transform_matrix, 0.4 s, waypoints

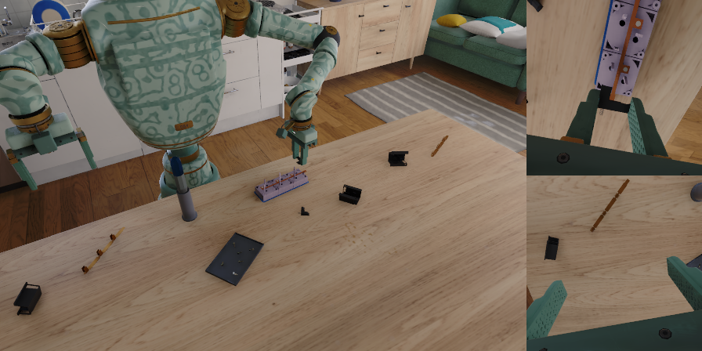R 425 -324 1077, 0 0 -100, -12 99 0, 110. L 373 305 854, 0 -1 -100, -100 -9 0, 32. Base. Camera 1148 -169 1517, -71 31 -63, 44 90 -5
right matrix: -0.993 -0.122 0.001 0.425 -0.122 0.993 0.004 -0.324 -0.002 0.004 -1.000 1.077; gripper: 0.110
left matrix: 0.089 -0.996 0.004 0.373 -0.996 -0.089 -0.008 0.305 0.008 -0.003 -1.000 0.854; gripper: 0.032
base: 0.000 0.000 0.000

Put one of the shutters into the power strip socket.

right matrix: -0.993 -0.122 0.001 0.425 -0.122 0.993 0.005 -0.324 -0.002 0.005 -1.000 1.077
left matrix: 0.080 -0.997 0.004 0.371 -0.997 -0.080 -0.008 0.302 0.008 -0.003 -1.000 0.837; gripper: 0.022
